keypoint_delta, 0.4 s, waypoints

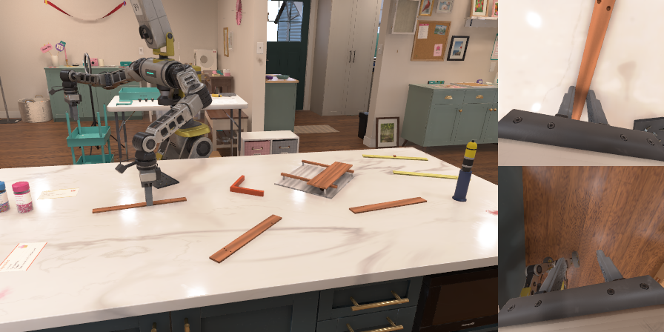R -902 414 1852, 0 100 0, -62 0 78, 57. L -334 541 1127, 0 100 0, -34 0 94, 23. Base. Camera 559, 1 34 94, 100 -2 0

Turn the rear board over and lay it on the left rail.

R500500500 L495429506500500498490502515 B500500500
